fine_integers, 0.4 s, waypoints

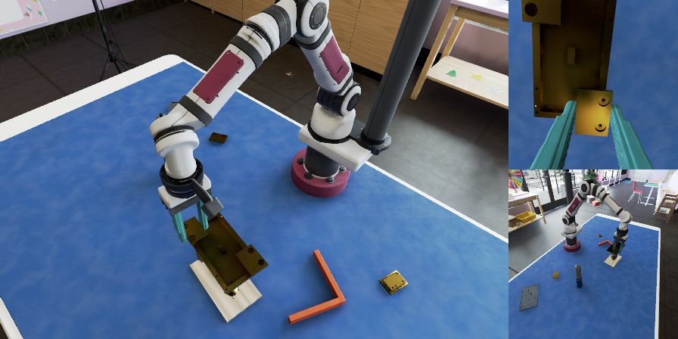R 442 -27 171, 1 0 -100, 98 -17 1, 37. Camera 628 296 724, -51 -46 -73, -68 73 2
44209,-2664,17062,24038,20166,94,3694

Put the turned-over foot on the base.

44258,-2522,15909,24125,20061,94,2699
